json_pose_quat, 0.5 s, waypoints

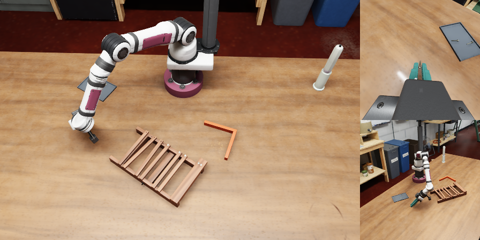R 217 -415 15, -53 -40 -75, -61 79 0, 9. Camera 903 62 1084, -55 -5 -84, -6 100 -3
{"arm": {"position": [0.217, -0.415, 0.015], "rotation": [0.338, 0.300, -0.885, 0.114], "gripper": 0.009}}

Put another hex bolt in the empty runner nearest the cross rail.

{"arm": {"position": [0.218, -0.416, 0.014], "gripper": 0.003}}
